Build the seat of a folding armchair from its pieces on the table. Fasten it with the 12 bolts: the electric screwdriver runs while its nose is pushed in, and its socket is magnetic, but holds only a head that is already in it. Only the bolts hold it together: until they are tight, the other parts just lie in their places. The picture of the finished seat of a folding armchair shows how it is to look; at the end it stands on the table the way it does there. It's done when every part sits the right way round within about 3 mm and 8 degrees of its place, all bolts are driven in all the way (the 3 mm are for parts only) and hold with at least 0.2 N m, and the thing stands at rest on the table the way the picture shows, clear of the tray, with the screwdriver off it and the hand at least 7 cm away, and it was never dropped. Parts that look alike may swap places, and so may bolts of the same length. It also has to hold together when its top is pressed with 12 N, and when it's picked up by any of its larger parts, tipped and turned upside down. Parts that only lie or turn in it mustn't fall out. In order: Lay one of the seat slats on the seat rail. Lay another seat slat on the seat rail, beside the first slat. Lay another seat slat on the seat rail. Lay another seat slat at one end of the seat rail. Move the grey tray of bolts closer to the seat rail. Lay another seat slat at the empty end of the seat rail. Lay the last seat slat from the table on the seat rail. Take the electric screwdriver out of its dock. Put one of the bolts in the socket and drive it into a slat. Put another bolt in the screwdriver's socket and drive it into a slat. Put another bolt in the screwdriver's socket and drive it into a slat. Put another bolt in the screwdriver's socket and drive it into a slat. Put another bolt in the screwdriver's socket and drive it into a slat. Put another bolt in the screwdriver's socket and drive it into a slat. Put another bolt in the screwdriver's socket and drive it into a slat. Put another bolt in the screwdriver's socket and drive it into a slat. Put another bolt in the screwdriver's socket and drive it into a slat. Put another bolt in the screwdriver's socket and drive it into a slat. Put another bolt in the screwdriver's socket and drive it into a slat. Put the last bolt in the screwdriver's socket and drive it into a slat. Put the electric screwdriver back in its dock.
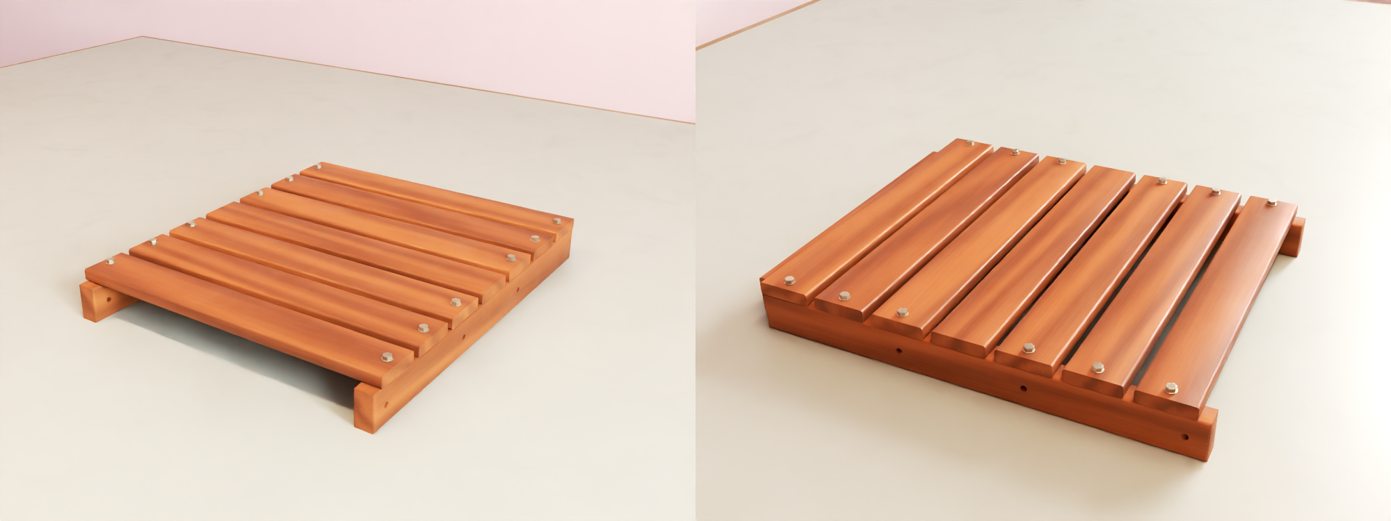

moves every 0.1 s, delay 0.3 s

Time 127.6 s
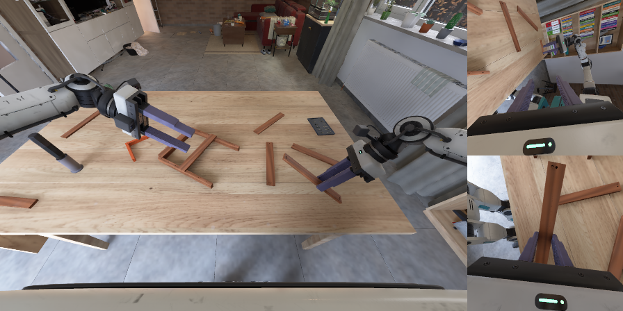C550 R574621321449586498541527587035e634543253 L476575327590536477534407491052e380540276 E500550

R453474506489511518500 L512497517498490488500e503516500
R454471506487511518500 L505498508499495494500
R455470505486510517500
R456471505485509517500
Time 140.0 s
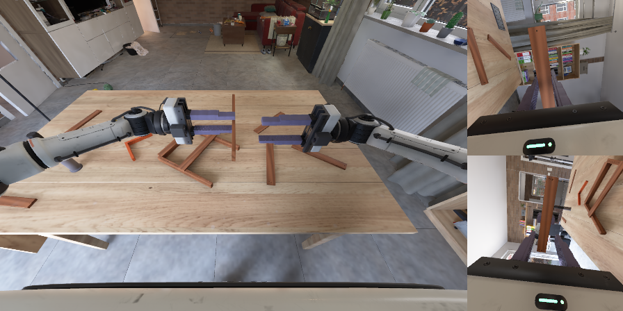C550 R521573333400502500502600500052e625554269 L504571341600500498500400501035e390557284 E500550

R507551511498491469500
R511550515499494467500
R515548518501497466500e472475526
R519544522502501466500
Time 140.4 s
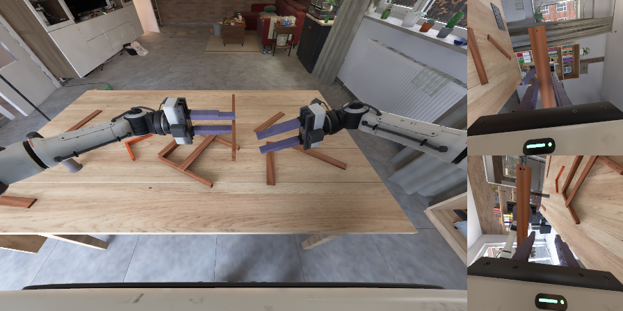C550 R522589335407532486533594500052e618549279 L504571341600500498500400501035e390557284 E500550

R523541526503504467500
R526537528504506467500
R526531529506508468500
R525525529507509470500
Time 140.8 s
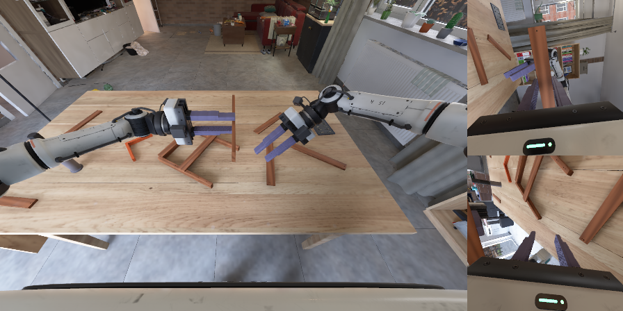C550 R529611342435573481575567502052e606540291 L504571341600500498500400501035e390557284 E500550

R524522528508510472500
R518516523507508478500
R512510516505506485500
R506505508503503492500
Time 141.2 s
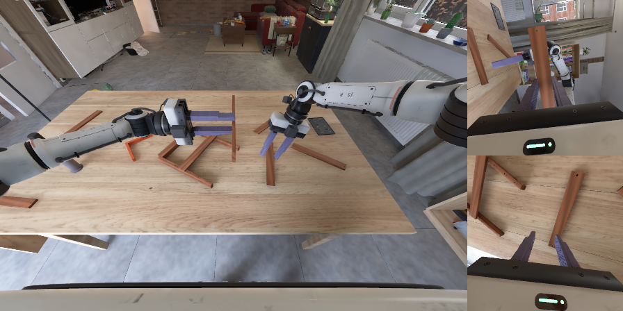C550 R541625355475597491597524495052e591534299 L504572341600500498500400501035e390557284 E500550

R501502502
hold
hold
R500500500
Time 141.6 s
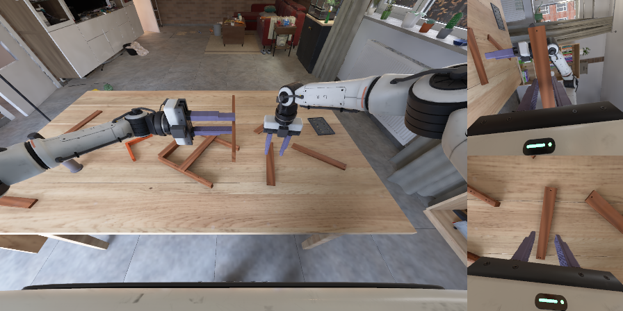C550 R547630362499600500599500486052e581533303 L504572341600500498500400501035e390557284 E500550

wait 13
R500501499500500500503
R499507495
R498514491500500500496
R498522485
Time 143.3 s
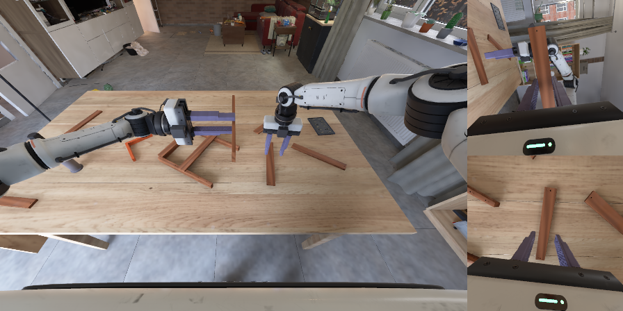C550 R547630362500600500599500487052e581533303 L504572341600500498500400501035e390557284 E500550

R497526483e509514498
R497524487
R498519494
R499512498
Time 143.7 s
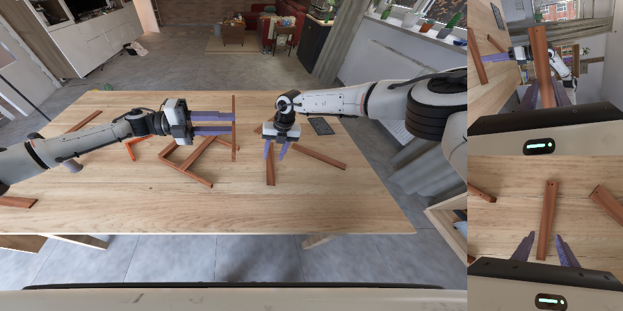C550 R546634359500600500599500487055e582534302 L504572341600500498500400501035e390557284 E500550

R500508500
R500504501
R499503500
R499502500
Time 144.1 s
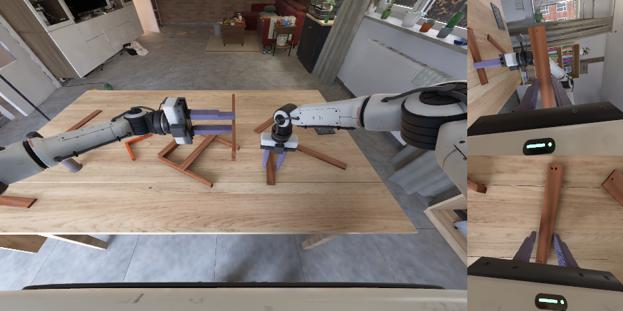C550 R545643355500600500599500487048e583539302 L504571341600500498500400501035e390557284 E500550

R500502500
hold
R500501500
R500501500500500500460
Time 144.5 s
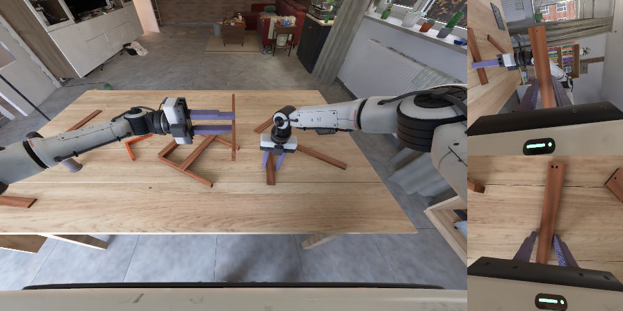C550 R545645355500600500599500487048e582540302 L504571341600500498500400501035e390557284 E500550

R500500500500500500460
R500500500500500500460
hold
hold
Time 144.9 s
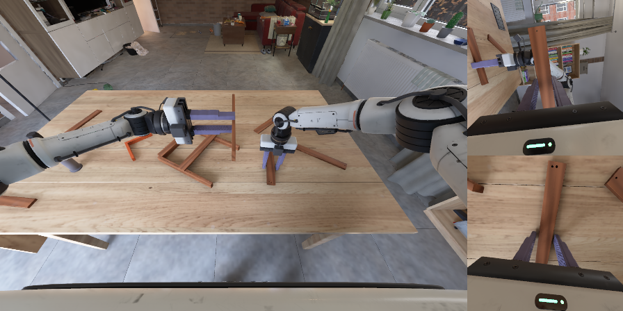C550 R545646355500600500599500487048e582540302 L504571341600500498500400501035e390557284 E500550

R500500500500500500465
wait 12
R500498500 L499500499501501501500
R499491500 L494502494504504504500
R500482499 L487505488509507508500
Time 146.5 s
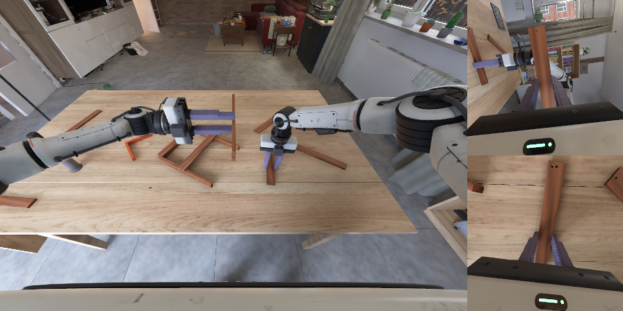C550 R545645355500600500599500487034e582540302 L504571341600500498500400501035e390557284 E500550

R503473497 L478509481515512512500
R507467494 L471512475519516516500e491474497
R514464487 L466515474520517520500
R522464480 L462516476520517522500
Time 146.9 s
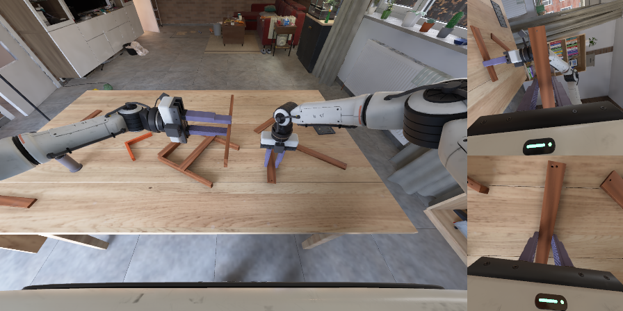C550 R545641355500600500599500487034e584538302 L501572338600507493506400493035e389554284 E500550

R525465476 L457516479519517523500
R526465476 L454515483518516524500
R526465476 L450513488517515525500
R527465476 L447511491517514526500
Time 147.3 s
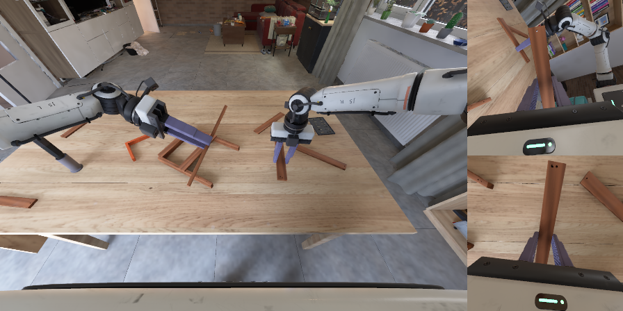C550 R553625348499600501599501487034e594526297 L484580326587543475530415456035e384543281 E500550

R527466477 L447508494516512526500e493476488
R527466477e530496470 L446505497514510527500
R527465477 L445502500513508527500
R527465477 L446500501513507526500
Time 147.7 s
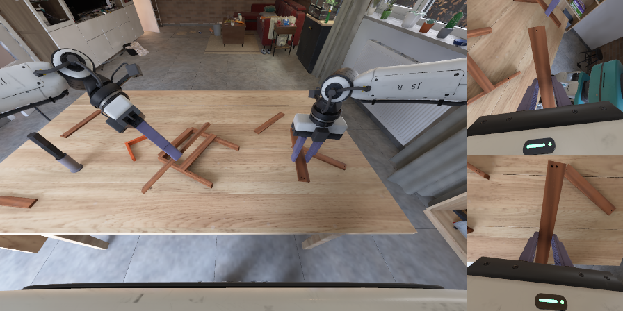C550 R563611338499600501599501487034e609517286 L464585322562574475542441431035e380533276 E500550

R524467478 L447499501512505524500
R521470480 L453497502510503522500
R516477485 L465496503507502517500
R511485490 L477497503505501511500
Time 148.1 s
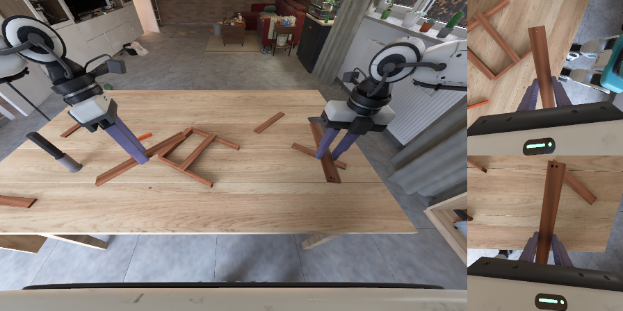C550 R576593327499600501599501487034e621514271 L437585322522597490549481415035e376525270 E500550

R505493495 L489498501502501505500
R501498499
L500500500
hold
